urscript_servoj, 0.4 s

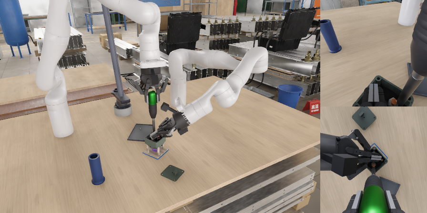R joints 48 26 3 85 -1 69 -59, 398 12 241, 1 0 -100, -26 -96 0, 32. L joints -26 86 -78 94 30 49 77, 440 3 95, -36 -76 -54, -90 44 -1, 0. Camera 1184 -330 605, -82 39 -43, 45 89 -3
servoj([0.8301, 0.4577, 0.0583, 1.4832, -0.0233, 1.1995, -1.0352]) # right
rq_move(159) # right
servoj([-0.4465, 1.4992, -1.3603, 1.6365, 0.5194, 0.8504, 1.3479]) # left
rq_move(255) # left

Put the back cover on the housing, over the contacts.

servoj([0.8312, 0.4434, 0.0593, 1.4282, -0.0202, 1.2732, -1.0379]) # right
rq_move(254) # right
servoj([-0.4444, 1.5002, -1.3541, 1.6367, 0.5241, 0.8466, 1.3470]) # left
